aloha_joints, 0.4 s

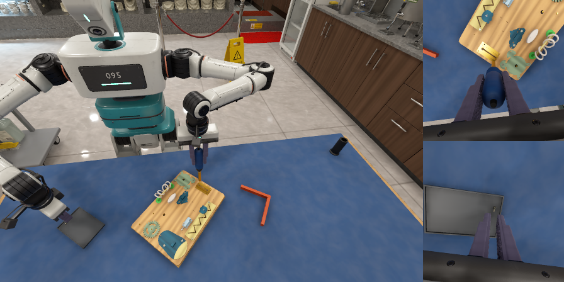R joints 74 43 -89 95 -103 89 88, 454 -245 41, -8 -11 -99, -58 -81 13, 12. L joints 93 66 -87 125 -86 94 60, 365 269 187, 0 0 -100, 2 -100 0, 32. Torso joints 353. Base. Camera 801 238 768, -67 12 -73, 15 99 2
[1.621, 1.147, -1.525, 2.179, -1.502, 1.635, 1.053, 0.25, 1.284, 0.757, -1.554, 1.661, -1.800, 1.545, 1.541, 0.09, 0.353, 0.000, 0.000, 0.000]

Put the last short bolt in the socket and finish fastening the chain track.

[1.608, 1.146, -1.531, 2.182, -1.518, 1.624, 1.056, 0.18, 1.258, 0.752, -1.563, 1.617, -1.819, 1.511, 1.517, 0.09, 0.353, 0.000, 0.000, 0.000]
